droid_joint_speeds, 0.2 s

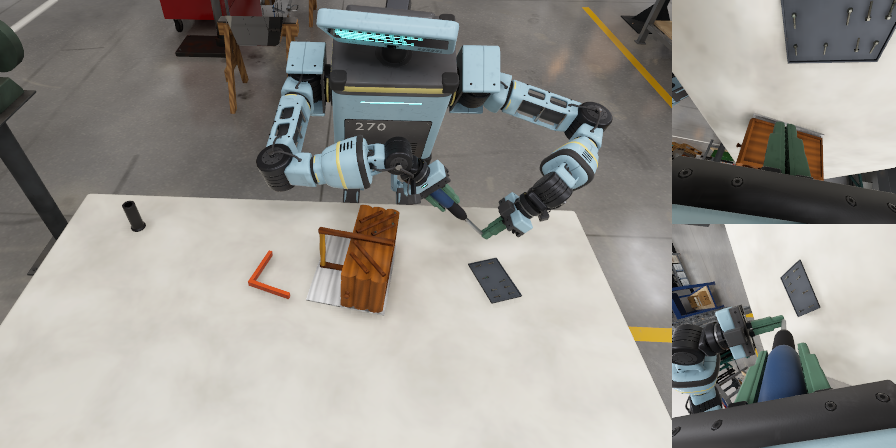R joints 101 12 -76 105 81 -60 90, 410 153 1025, 0 71 -71, 1 -71 -71, 34. L joints 76 76 -62 115 110 -65 120, 411 280 913, 0 -60 -80, 100 0 0, 2. Torso joints 432. Base. Camera 1283 -98 1823, -70 -4 -71, -5 100 0

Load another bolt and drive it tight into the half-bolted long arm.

[0.00, 0.00, 0.00, 0.00, 0.00, 0.00, 0.00, 0.99, -0.05, 0.02, -0.01, -0.04, 0.01, 0.03, -0.08, 1.00, 0.000, 0.000, 0.000, 0.00]
